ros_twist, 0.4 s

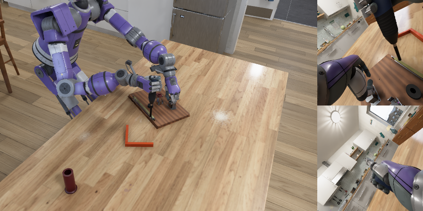R 679 -163 1004, 82 57 8, 57 -82 7, 0, tips 65 95 80, 21 36 77, 5 34 74, -11 32 72. L 688 -88 831, 0 0 -100, -76 65 0, 2, tips 17 -34 106, 18 -59 108, 6 -44 74, -10 -40 66. Base. Camera 1054 -1205 1717, -28 74 -62, 91 41 8

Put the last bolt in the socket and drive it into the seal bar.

right_twist: {linear: {x: 0.003, y: 0.001, z: -0.001}, angular: {x: 0.00, y: 0.00, z: 0.00}}
right_gripper: {position: 0.000}
right_thumb: {thumb_x: 0.000, thumb_y: 0.000, thumb_z: 0.000}
right_index: {index_x: 0.000, index_y: 0.000, index_z: 0.000}
right_middle: {middle_x: 0.000, middle_y: 0.000, middle_z: 0.000}
right_ring: {ring_x: 0.000, ring_y: 0.000, ring_z: 0.000}
left_twist: {linear: {x: 0.000, y: 0.000, z: 0.000}, angular: {x: 0.00, y: 0.00, z: 0.00}}
left_gripper: {position: 0.002}
left_thumb: {thumb_x: 0.000, thumb_y: 0.000, thumb_z: 0.000}
left_index: {index_x: 0.000, index_y: 0.000, index_z: 0.000}
left_middle: {middle_x: 0.000, middle_y: 0.000, middle_z: 0.000}
left_ring: {ring_x: 0.000, ring_y: 0.000, ring_z: 0.000}
cmd_vel: {linear: {x: 0.000, y: 0.000}, angular: {z: 0.000}}
